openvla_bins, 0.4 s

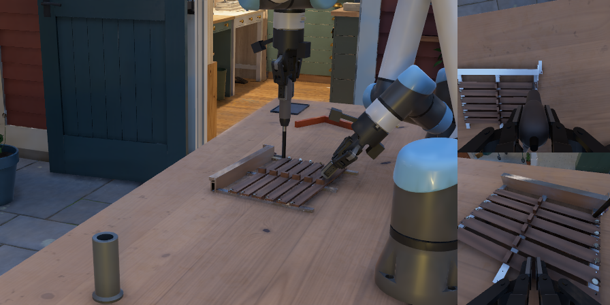R 239 36 1504, -65 70 28, 11 -28 95, 6. L 143 -158 1604, -1 96 29, 50 -24 83, 34. Camera 513, 1 -96 -29

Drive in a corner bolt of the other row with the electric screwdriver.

128 128 128 128 128 128 24 128 130 129 128 128 128 72
